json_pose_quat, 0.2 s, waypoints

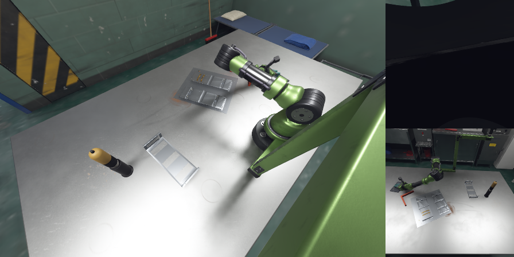R 223 -416 22, -29 -90 -33, 95 -31 0, 13. Camera 31 455 531, 39 -35 -85, -66 -75 0
{"arm": {"position": [0.223, -0.416, 0.022], "rotation": [0.342, 0.660, 0.477, -0.469], "gripper": 0.013}}

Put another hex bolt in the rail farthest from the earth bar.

{"arm": {"position": [0.223, -0.416, 0.026], "rotation": [0.342, 0.660, 0.477, -0.468], "gripper": 0.026}}
